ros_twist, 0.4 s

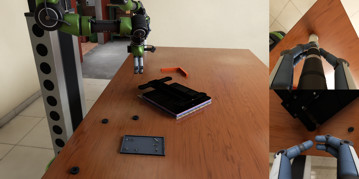R 333 -41 126, 2 -5 -100, 34 -94 5, 5, tips 0 -11 129, 12 11 130, -12 11 130. L 169 784 131, -1 0 -100, 65 76 -1, 20, tips 0 19 145, 12 -16 146, -12 -19 146. Base. Camera 600 -1011 511, -25 87 -42, 96 27 -2

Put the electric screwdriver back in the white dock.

right_twist: {linear: {x: 0.000, y: -0.001, z: 0.000}, angular: {x: 0.00, y: 0.00, z: 0.00}}
right_gripper: {position: 0.005}
right_thumb: {thumb_x: 0.000, thumb_y: 0.000, thumb_z: 0.000}
right_index: {index_x: 0.000, index_y: 0.000, index_z: 0.000}
right_middle: {middle_x: 0.000, middle_y: 0.000, middle_z: 0.000}
left_twist: {linear: {x: 0.000, y: -0.002, z: -0.015}, angular: {x: 0.00, y: 0.00, z: 0.00}}
left_gripper: {position: 0.005}
left_thumb: {thumb_x: 0.000, thumb_y: 0.000, thumb_z: 0.000}
left_index: {index_x: 0.000, index_y: 0.000, index_z: 0.000}
left_middle: {middle_x: 0.000, middle_y: 0.000, middle_z: 0.000}
cmd_vel: {linear: {x: 0.000, y: 0.000}, angular: {z: 0.000}}
